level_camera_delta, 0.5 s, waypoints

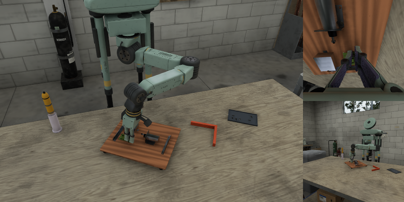R -106 724 729, -15 99 2, -39 -4 -92, 6. Base. Camera 779, -1 58 81, 100 1 0

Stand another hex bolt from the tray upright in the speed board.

R500504500500500500494 B500500500
